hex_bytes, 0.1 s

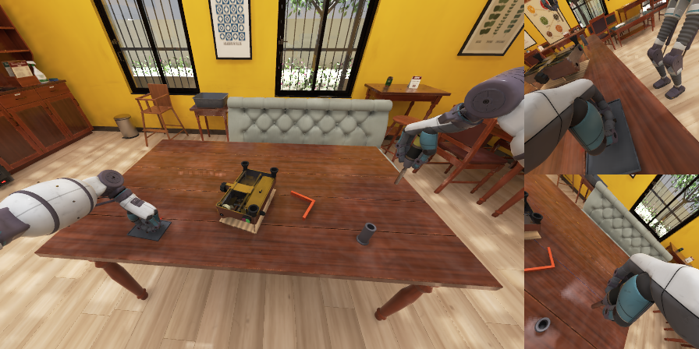R 495 321 492, 11 99 -6, -8 7 99, 23, tips 21 31 152, 33 74 153, 8 73 154. L -485 656 446, -1 99 -15, -100 0 7, 0, tips 24 -48 132, 28 -66 135, 9 -55 84. Base. Head 0 38. Camera 665, 0 62 79, 100 0 0

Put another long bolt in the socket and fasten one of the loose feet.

800800800800800800EFE8008008008008008008008008008018007F8800800800FFF8008008008008008008007FF7F2800800800800800
